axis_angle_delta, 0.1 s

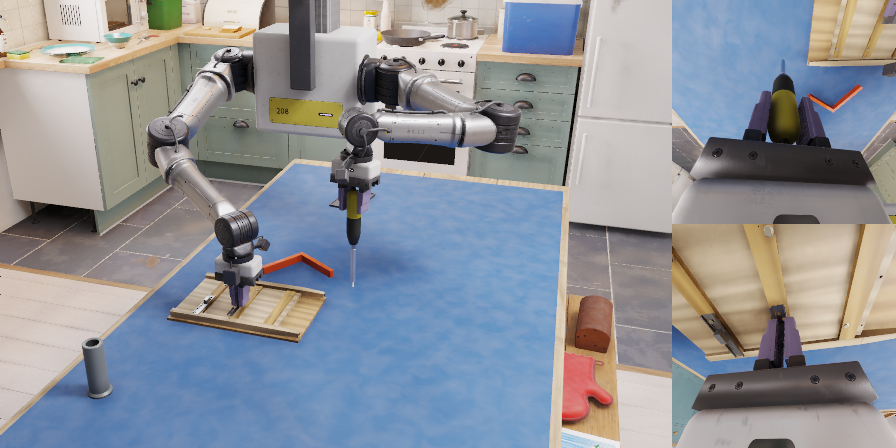R 575 10 47, 1 0 -100, 0 100 0, 7. L 481 249 269, 6 -2 -100, -20 -98 1, 32. Base. Camera 1887 645 877, -87 -27 -41, -30 95 0

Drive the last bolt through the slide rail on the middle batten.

right position: 0.1 0.0 -0.5; rotation: 0.19 -0.95 0.23 0.1; gripper: 0.0
left position: 0.0 0.0 0.1; rotation: -0.10 0.99 -0.13 0.1; gripper: 0.0
base: 0.0 0.0 0.0
